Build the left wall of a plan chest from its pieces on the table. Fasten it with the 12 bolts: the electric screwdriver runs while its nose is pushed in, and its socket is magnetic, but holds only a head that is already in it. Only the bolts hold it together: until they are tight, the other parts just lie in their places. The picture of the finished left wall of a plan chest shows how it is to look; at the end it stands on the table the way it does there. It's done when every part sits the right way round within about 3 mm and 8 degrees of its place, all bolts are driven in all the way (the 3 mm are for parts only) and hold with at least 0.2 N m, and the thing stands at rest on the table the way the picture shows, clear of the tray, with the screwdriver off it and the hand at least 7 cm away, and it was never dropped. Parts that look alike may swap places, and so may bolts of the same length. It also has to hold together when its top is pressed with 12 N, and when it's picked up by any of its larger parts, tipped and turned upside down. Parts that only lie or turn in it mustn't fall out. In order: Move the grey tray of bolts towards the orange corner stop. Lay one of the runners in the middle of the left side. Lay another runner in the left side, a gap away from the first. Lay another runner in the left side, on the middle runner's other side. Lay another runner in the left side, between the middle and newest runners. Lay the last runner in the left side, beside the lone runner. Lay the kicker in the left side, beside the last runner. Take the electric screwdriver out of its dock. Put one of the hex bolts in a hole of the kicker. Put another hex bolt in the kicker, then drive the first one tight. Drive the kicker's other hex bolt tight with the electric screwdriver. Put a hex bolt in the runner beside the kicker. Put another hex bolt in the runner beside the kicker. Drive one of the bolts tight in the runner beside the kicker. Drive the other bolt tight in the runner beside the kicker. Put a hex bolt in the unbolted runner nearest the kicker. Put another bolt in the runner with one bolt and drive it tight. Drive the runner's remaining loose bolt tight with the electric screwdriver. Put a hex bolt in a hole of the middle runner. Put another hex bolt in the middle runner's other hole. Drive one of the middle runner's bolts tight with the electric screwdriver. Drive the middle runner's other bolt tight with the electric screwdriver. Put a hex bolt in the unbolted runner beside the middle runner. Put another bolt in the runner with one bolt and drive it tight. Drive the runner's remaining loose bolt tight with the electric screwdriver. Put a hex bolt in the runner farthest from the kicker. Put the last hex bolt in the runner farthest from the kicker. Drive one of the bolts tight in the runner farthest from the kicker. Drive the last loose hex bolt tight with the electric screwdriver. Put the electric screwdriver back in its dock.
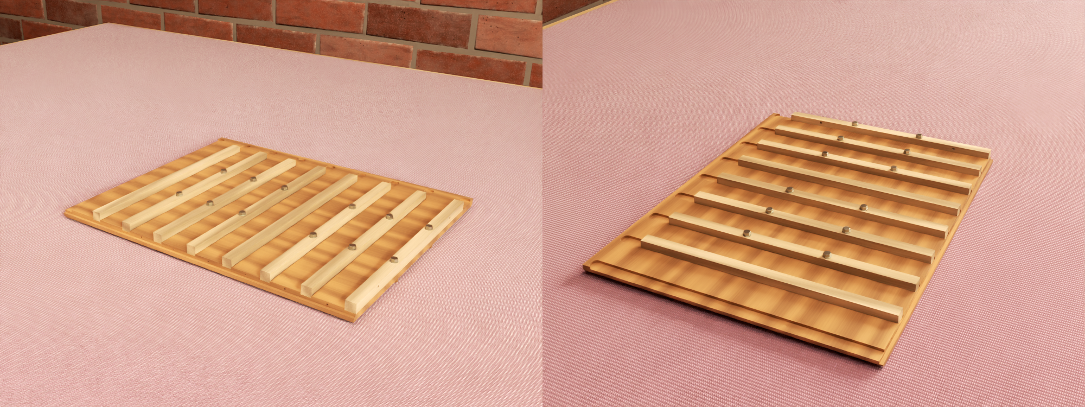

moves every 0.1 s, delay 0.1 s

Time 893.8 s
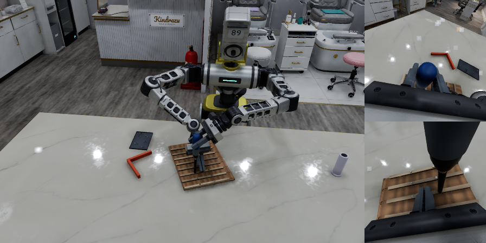C534 R525726483519567429404499473002e461656559 L510685481418552476472499596034e621655524

L499505500
hold
hold
hold
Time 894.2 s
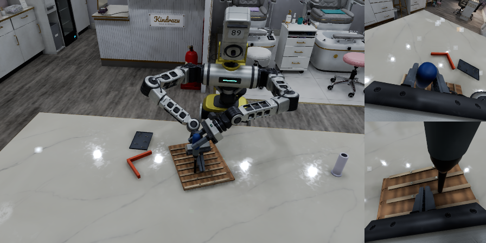C534 R525726483519567429404499473002e461656559 L510685481418552476472500596034e621655524

hold
hold
hold
hold
hold
hold
hold
hold
hold
hold
hold
hold
hold
hold
hold
hold
hold
hold
hold
hold
hold
hold
hold
hold
hold
hold
hold
hold
hold
hold
hold
hold
hold
hold
hold
L500505499
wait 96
L499503499
L499500499
L500497500
L500495499
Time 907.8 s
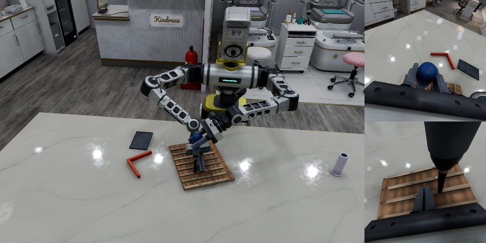C534 R525726483520567429404500473002e461656559 L510684481418553476472500596034e621655524

L500491499
L500486499
R499503502 L500483500
R499500501 L500488500
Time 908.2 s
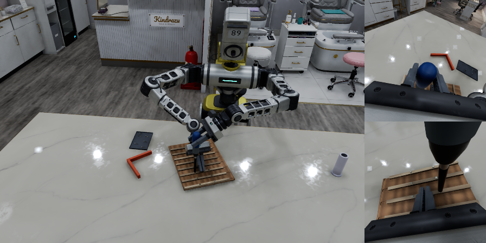C534 R525726483520567429404500473002e461656559 L510680481418553476472500596034e621653524

R498495501502501499500 L502483499e501489501
R497489502502501497500 L504476499
R492485505503503494500 L504474498
R486486509506505490500 L503476498
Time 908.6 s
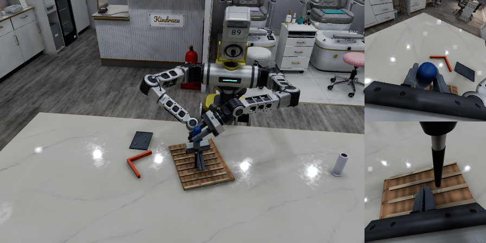C534 R524723484521569430403503475002e459653561 L511672481418553477472500596034e621648525

R480490513509507485500 L503481498
R476494517511510481512 L503487498
R472498519513512479500e476503533
R471499519514512478500 L500498500
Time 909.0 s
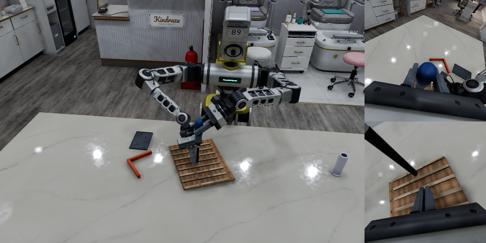C534 R514719490529572437405529490014e450651573 L512665479418553476472500596034e621646525

R471500520516512477500e481507533 L500499501
R472501520517513478500
R470502522518513479500
R468501524519513480500
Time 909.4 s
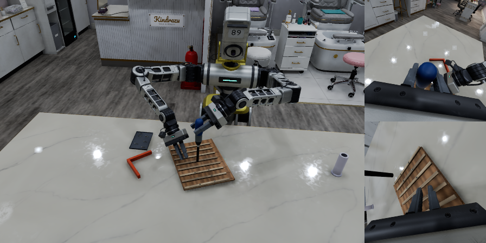C534 R501720499542574448420558518014e442655588 L512665480418553476472500596034e621646525

R468500527520513481500
R469500527521513482500
R469501527522513483500
R470501527522513484500 L500500500
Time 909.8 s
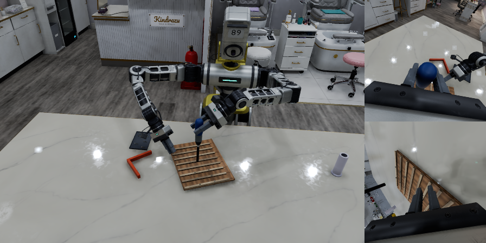C534 R487720510554575462445566551014e439660600 L512665480418553477472500596034e621646525

R470500528523513485500
R469500529524513486500
R468501531524513487500
R467502532525512488500
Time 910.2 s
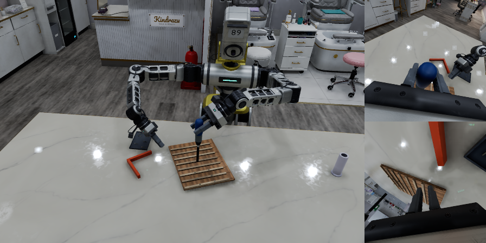C534 R473720523565572475473552581014e438661607 L512665480418553477472500596034e621646525

R466502532526512489500
R467502530526511490500e500498499
R470504526523510492500
R474507522519508494500
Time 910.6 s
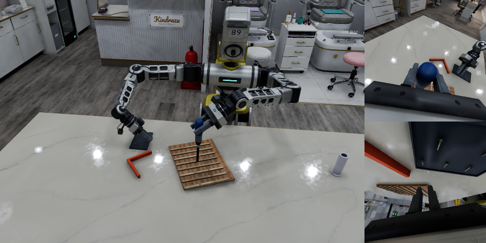C534 R458720536573567490495520598014e437661608 L512665480418553477472500596034e621645525

R481510517515505496500
R489511512510503497500
R496511506505502499500
R499510502502501500500
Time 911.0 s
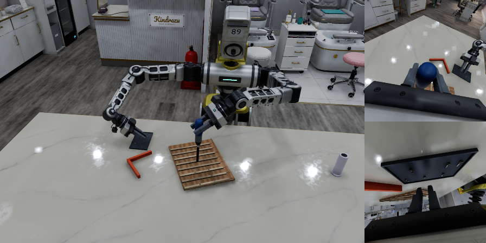C534 R451724543577564497504501600014e438663606 L512665480418553477472500596034e621646525

R501506500
R501503500
hold
hold
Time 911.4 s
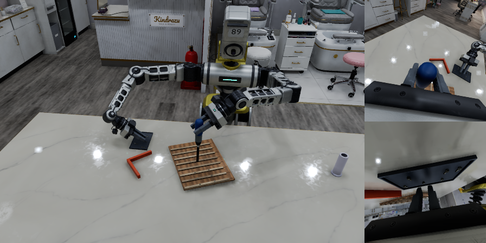C534 R451727543577564497504500600014e438663605 L512665480418553476472500596034e621646525

hold
hold
R500500500
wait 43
R499500500500502500500
R499500500500504500500
R500501500500506500500
R500501499500508500500
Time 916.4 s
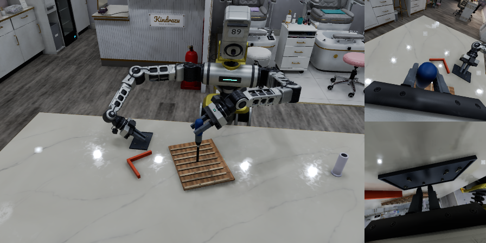C534 R451727543577564495507500600014e438663606 L512665480418553477472500596034e621646525

R499500500500507500500
R500501500499504500500
R500503500
R500504500
